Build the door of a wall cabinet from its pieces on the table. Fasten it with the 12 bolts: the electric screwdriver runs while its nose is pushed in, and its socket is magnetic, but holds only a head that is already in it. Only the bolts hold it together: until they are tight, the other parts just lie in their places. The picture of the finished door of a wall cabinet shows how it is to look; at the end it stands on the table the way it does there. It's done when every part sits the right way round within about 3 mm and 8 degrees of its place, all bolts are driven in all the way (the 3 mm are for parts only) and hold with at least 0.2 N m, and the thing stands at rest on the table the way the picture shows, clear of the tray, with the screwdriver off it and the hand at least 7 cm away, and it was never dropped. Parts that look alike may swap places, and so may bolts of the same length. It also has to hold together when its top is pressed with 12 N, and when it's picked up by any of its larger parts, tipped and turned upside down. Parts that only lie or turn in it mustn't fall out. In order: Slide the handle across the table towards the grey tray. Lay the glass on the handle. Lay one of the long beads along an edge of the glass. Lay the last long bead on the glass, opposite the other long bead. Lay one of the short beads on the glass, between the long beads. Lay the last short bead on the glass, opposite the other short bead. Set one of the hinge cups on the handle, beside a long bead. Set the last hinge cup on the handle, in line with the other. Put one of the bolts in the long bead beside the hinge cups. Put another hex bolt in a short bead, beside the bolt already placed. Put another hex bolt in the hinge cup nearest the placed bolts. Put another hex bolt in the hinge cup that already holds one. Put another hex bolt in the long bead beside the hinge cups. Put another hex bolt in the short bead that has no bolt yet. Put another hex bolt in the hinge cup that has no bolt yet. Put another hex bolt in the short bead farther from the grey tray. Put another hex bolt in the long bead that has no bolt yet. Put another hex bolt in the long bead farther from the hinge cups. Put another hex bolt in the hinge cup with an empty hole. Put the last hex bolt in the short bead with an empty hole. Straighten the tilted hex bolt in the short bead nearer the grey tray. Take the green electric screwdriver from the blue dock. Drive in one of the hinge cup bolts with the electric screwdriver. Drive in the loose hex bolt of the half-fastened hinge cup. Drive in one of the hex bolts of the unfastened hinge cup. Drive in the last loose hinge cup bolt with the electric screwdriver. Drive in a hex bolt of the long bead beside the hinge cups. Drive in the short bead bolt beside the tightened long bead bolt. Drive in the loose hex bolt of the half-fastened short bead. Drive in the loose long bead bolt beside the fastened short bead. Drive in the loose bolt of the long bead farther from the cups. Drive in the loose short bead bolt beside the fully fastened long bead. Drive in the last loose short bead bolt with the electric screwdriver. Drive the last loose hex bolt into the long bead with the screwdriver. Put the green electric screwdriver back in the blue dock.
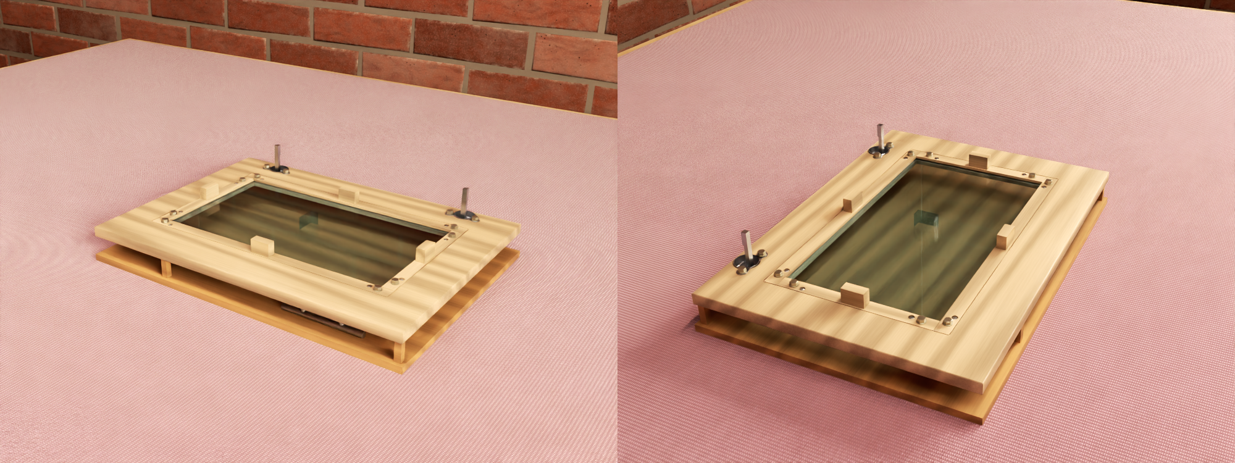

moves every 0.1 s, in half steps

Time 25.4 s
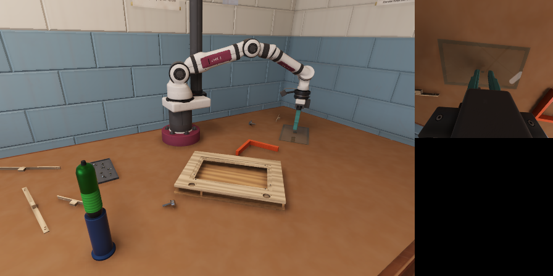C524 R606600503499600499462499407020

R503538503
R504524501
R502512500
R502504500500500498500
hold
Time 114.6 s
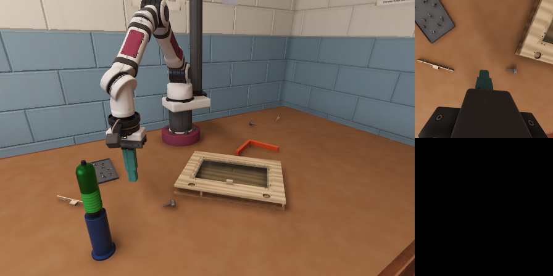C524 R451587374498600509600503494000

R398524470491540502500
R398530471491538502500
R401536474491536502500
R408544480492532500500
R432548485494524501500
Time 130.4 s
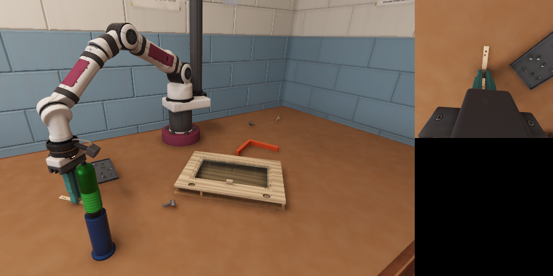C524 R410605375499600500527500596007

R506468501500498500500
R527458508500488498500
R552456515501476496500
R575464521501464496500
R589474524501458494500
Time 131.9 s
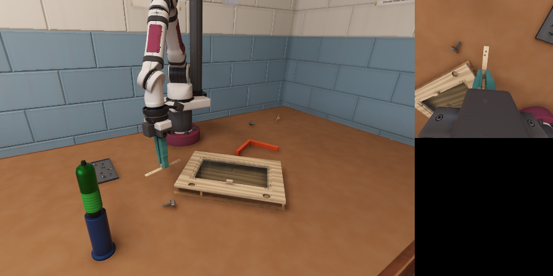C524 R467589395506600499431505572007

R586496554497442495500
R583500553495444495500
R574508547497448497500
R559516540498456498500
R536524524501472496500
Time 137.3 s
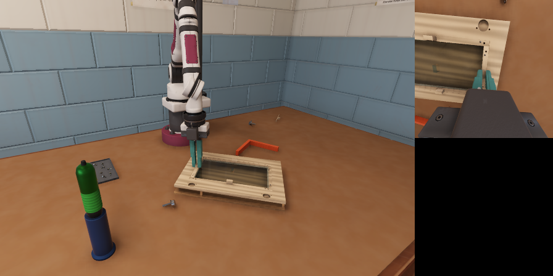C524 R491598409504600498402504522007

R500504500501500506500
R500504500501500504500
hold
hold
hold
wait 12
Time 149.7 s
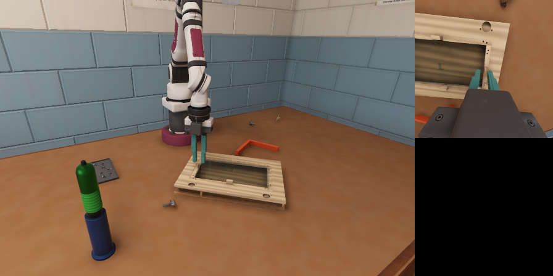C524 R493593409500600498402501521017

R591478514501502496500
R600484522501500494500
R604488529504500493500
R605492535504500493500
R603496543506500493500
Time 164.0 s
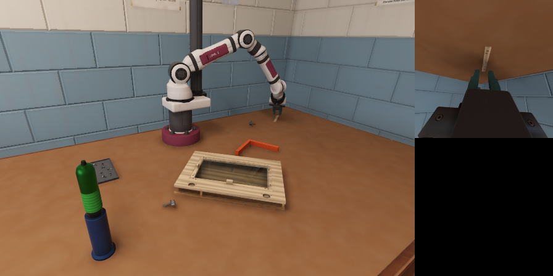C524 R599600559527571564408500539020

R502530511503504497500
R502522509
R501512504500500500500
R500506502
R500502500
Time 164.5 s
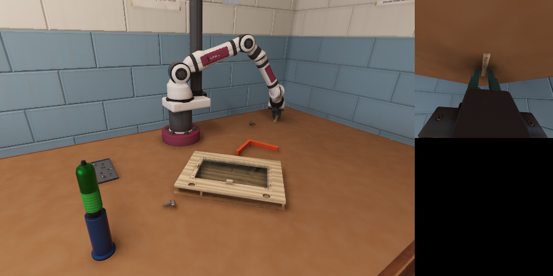C524 R599604561528571565408501539020

hold
hold
hold
hold
hold
hold
hold
hold
hold
hold
hold
R500500500500500500480
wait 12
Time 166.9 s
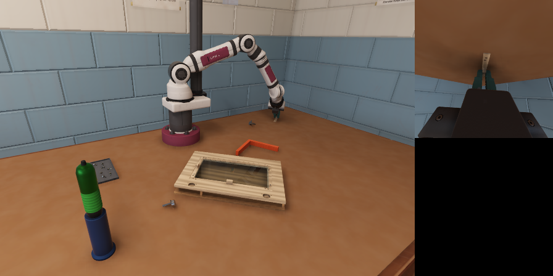C524 R600604561528571565408501539007

R500488500
R500470498
R503458478493492492500
R508456446485480482500
R511462421477470476500
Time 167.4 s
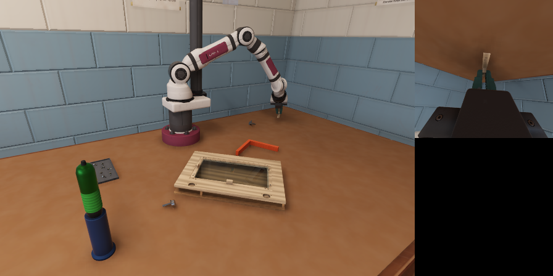C524 R601595553529573562405511531007

R511470404471464473500
R509478393467460472500
R506484389465458472500
R500486389465456474500
R497488393464456476500
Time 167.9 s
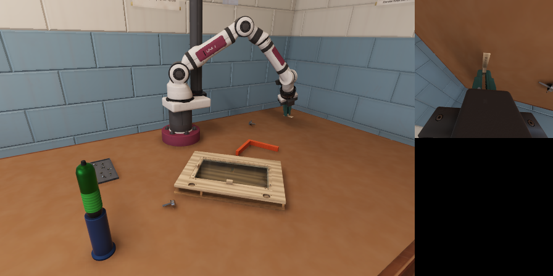C524 R602590525527582550408538488007

R495488390462454479500
R494488388461454481500
R489490389461454483500
R485494390460452485500
R483496390459452489500
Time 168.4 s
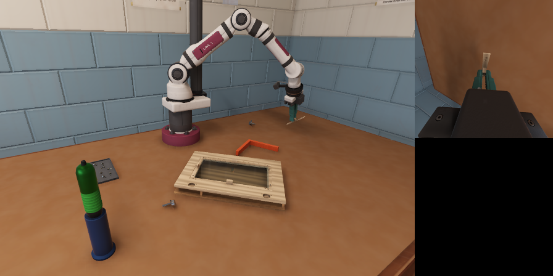C524 R599587496524592531431539439007

R479496391459450493500
R476496392458450495500
R476496392460450497500
R474498396461450502500
R469498399460450506500
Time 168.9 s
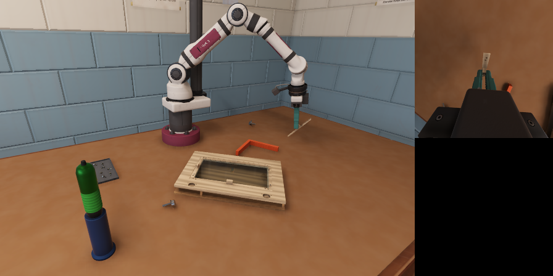C524 R592586468518598508468513406007

R464498402461450510500
R464500402463450512500
R464500404462450516500
R459500405463450519500
R457500409467450521500
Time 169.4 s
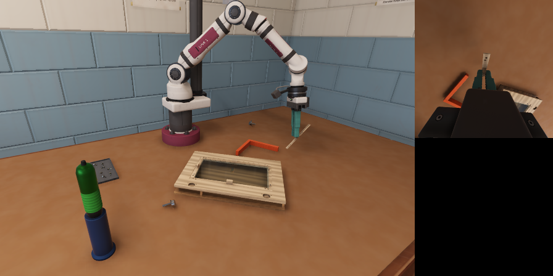C524 R582585444507598482514482403007

R456500412468450526500
R455500416469452528500
R451498417471452530500
R450500419472452533500
R450502419474454535500
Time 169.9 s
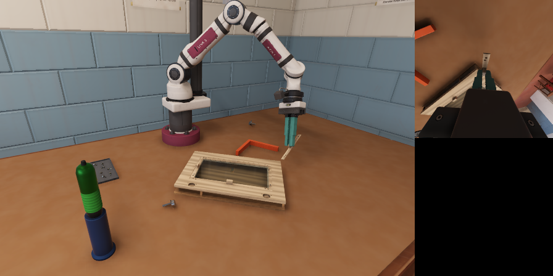C524 R569585422495591460560471426007

R450504421477454538500
R447504425479454540500
R448504429480456543500
R446504429482456543500
R447508433486458544500
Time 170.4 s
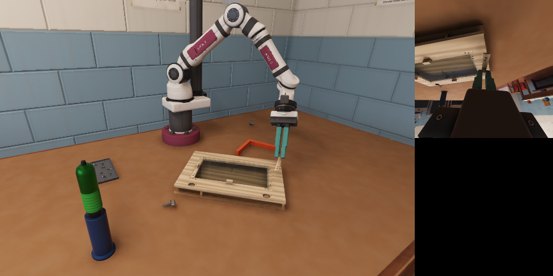C524 R557586405484581443589487457007

R448514437489462543500
R461522455491472533500
R475532476495482521500
R488532491498492510500
R497524497
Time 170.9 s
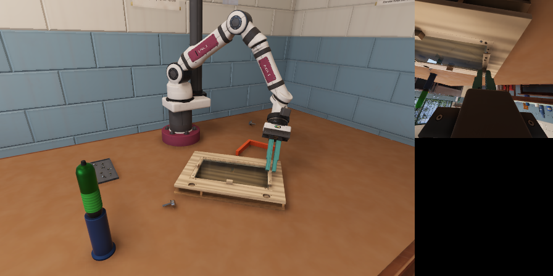C524 R548593395478572435597509478007

R500514500
hold
hold
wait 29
R500504500
R500508500
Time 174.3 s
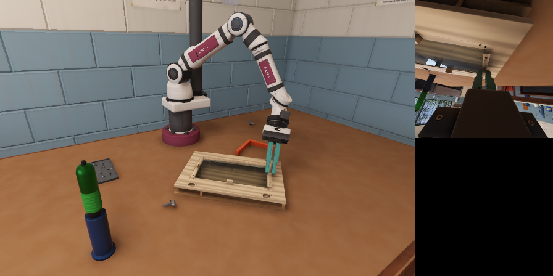C524 R548595395478572435597509478007

R498510500
R498508502
R500506500
hold
R500504498500500500500
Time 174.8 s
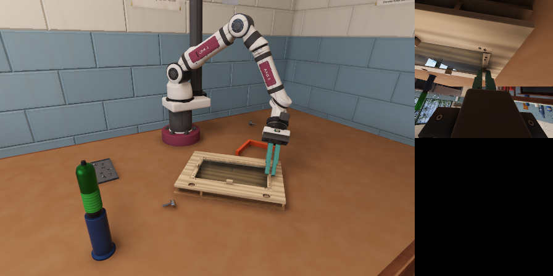C524 R548596395478572434597509478007

R500506498496500501500
R502506498
hold
R504508499501498496500
R502506502499500494500
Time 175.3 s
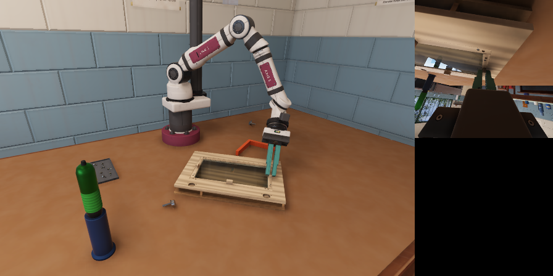C524 R548597395479571432597508478007

R500504502498500491500
R498504500500500492500
R498504500500500492500
R498504500499500494500
hold
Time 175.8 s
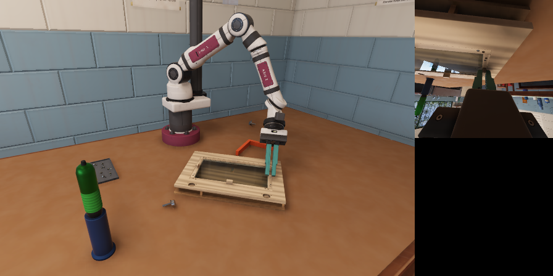C524 R548597395484571431598501478007

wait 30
R500504500500500500514
R500504500500500500510
hold
hold
hold
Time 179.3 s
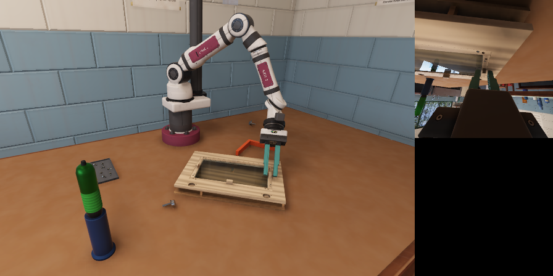C524 R548597395484571431598501478017

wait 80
R498500500
R498486500500502498500
R495468497501506496500
R485466493500520492500
R476474487499536485519
R469480483496550481500
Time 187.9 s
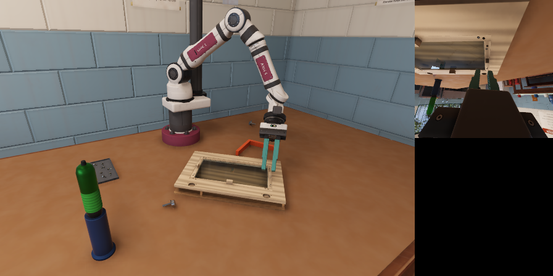C524 R545591394479572434593494464021

R463486482496556479500
R461490483496556479500
R461492483496556479500
R462494486496558479500
R462494486496558481500
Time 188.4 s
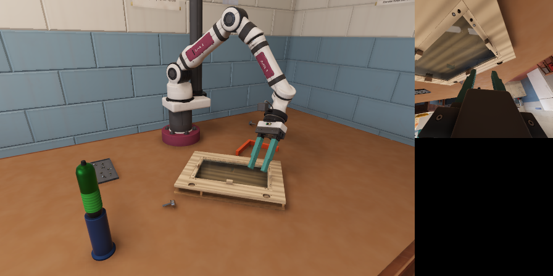C524 R535588389462576447560476424036

R462496488496558481500
R462496488496558481500
R464496488496556481500
R464496488498558481500
R462496486498558481500
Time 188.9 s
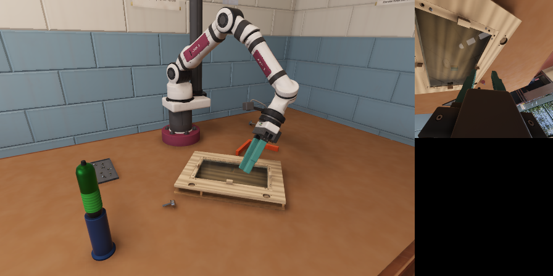C524 R525587386454582467507467406036

R463498484498558481500
R464498486498558481500
R464498486500558482500
R464498486502558482500
R464500486501558484500
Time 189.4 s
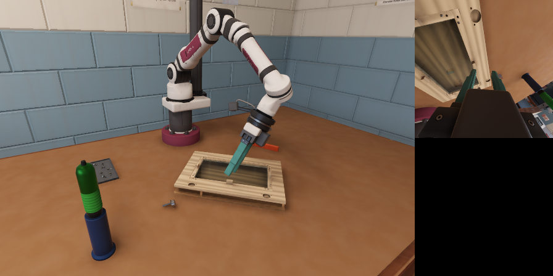C524 R515586382458590492452470417036

R464500486501558484500
R464500486501558484500
R462500488503558484500
R463500490503558484500
R464500488506558483500
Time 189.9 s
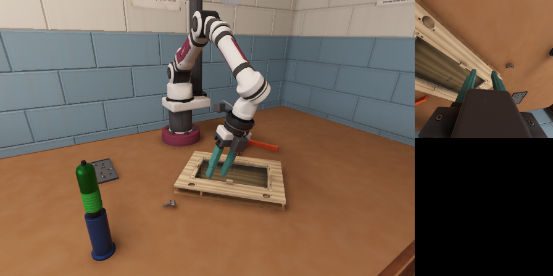C524 R504586379474596513413482455036

R464502488508558483500
R463502490508558483500
R463500490508558483500
R464500488510558484500
R463500490512558484500
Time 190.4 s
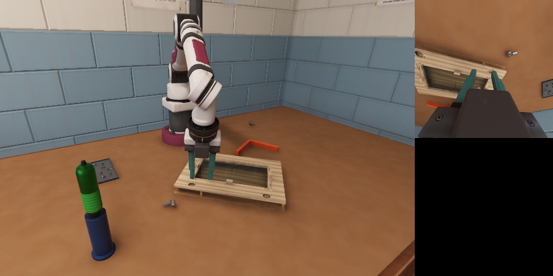C524 R494587376500596528400499506036

R464500488514556483500
R464502488514556483500
R463502490514556481500
R463502490516556481500
R461502489519554480500
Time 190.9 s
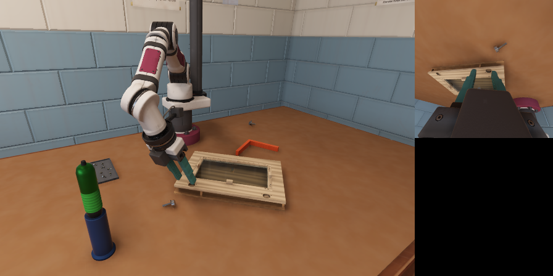C524 R485587373533589532418510557036

R461502491519552480500
R461502491519554478500
R461504489520552476500
R461506489520550476500
R463508490522550474500
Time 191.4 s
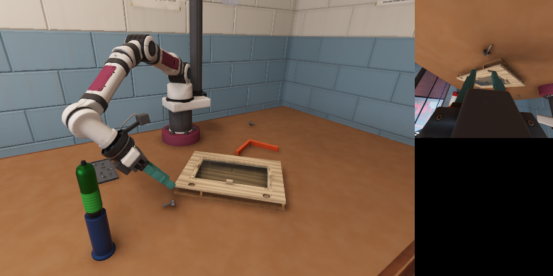C524 R474588371564573523457510590036

R467510493522546474500
R471512494519540478500
R482516496514528485500
R496522501506514491500
R502516500
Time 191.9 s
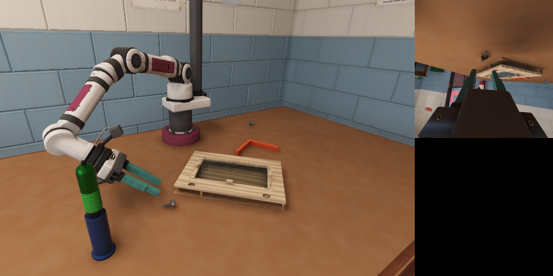C524 R468592370581558510487501599036

R500508500500502500500
hold
hold
hold
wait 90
R502504500500500500497
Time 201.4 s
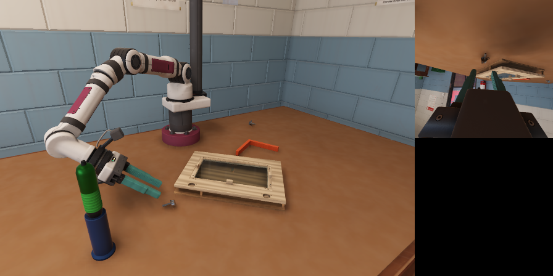C524 R468593370581558510488501599036

R506514501500500500496
R510526502500502500508
R512536503500502500497
R514540501500502500500
R514536501
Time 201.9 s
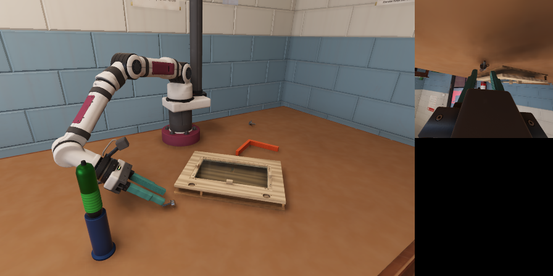C524 R471599371581558509488501599031

R512528501500502500497
R508520502
R504512501500502500497
R502506500
R500502500500500500497
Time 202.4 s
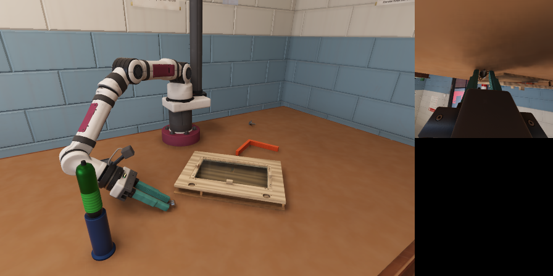C524 R473605371581557508490501599024

hold
R500500500500500500497
hold
R500500500500500500497
hold
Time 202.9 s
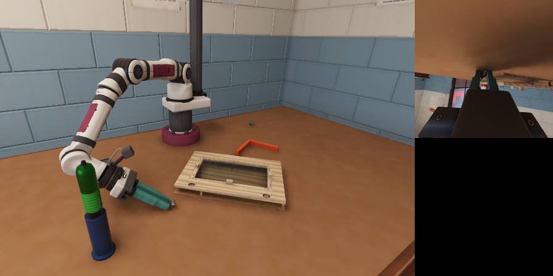C524 R473605371582557508490501599015

R500500500500500500497
hold
R500500500500500500497
hold
R500500500500500500497
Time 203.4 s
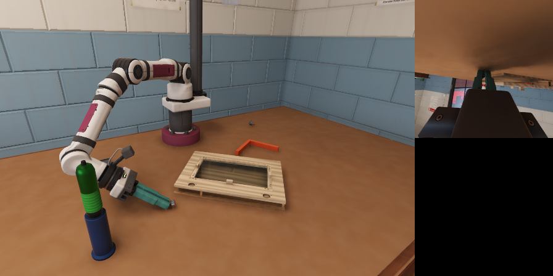C524 R473605371582557508490501599007

hold
hold
hold
hold
hold
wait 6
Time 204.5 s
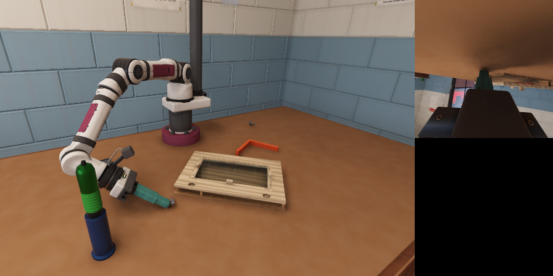C524 R473605371581557508490501599000

R500500500500500500516
hold
hold
hold
hold
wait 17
